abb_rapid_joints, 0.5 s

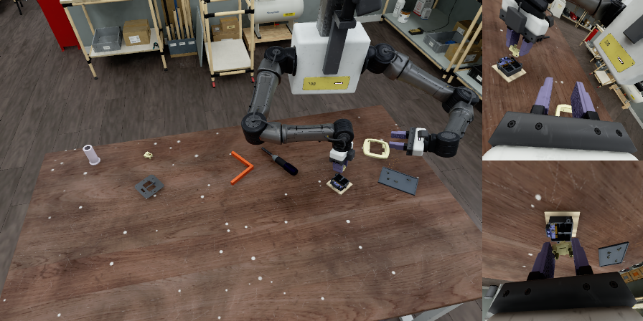R joints 76 21 -79 104 74 -90 30, 489 1 867, 11 14 -98, -78 63 0, 31. L joints 64 57 -65 101 150 -78 120, 443 197 961, -43 -87 -26, -88 32 36, 34. Torso joints 214. Base. Camera 1288 -386 1824, -66 -1 -75, 1 100 -2
T_ROB_R: MoveAbsJ [76.3,20.5,-78.8,104.3,73.7,-90.4,30.0], vmax, fine, tool0;
T_ROB_R: g_MoveTo 31.1;
T_ROB_L: MoveAbsJ [64.1,57.4,-65.1,101.3,150.4,-77.7,120.5], vmax, fine, tool0;
T_ROB_L: g_MoveTo 34.0;
Set_torso [213.5];
Set_base [0.0,0.0,0.0];

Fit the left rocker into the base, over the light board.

T_ROB_R: MoveAbsJ [74.6,16.7,-79.0,95.5,79.9,-95.3,36.8], vmax, fine, tool0;
T_ROB_R: g_MoveTo 1.2;
T_ROB_L: MoveAbsJ [64.1,57.3,-65.1,101.2,150.4,-77.8,120.5], vmax, fine, tool0;
Set_base [0.2,0.0,0.0];
